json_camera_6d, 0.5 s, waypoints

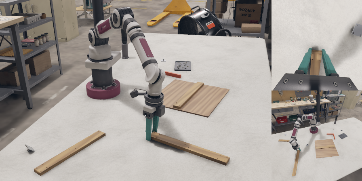R 60 167 1193, -3 89 45, 57 -36 74, 35. Camera 1419, -4 -91 -41
{"arm": {"position": [0.060, 0.167, 1.193], "rotation": [-0.824, -0.277, 0.494, 0.566, -0.359, 0.742], "gripper": 0.035}}

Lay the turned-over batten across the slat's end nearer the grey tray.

{"arm": {"position": [0.060, 0.166, 1.193], "rotation": [-0.824, -0.279, 0.493, 0.566, -0.359, 0.742], "gripper": 0.050}}
